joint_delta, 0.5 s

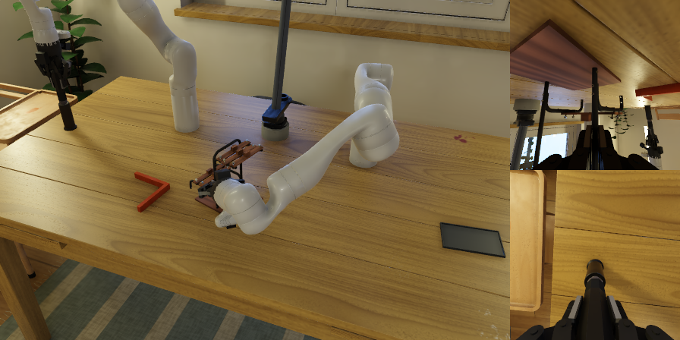R joints -29 34 61 100 -33 65 -73, 219 -739 188, 0 -1 -100, -11 99 -1, 30. L joints 171 -84 119 59 4 86 -68, 472 -6 97, -69 -58 -43, 64 -76 0, 6. Camera 1344 449 814, -77 -30 -57, -36 93 -1

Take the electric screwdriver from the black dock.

R530453549416552613456470 L499493502503504494506494
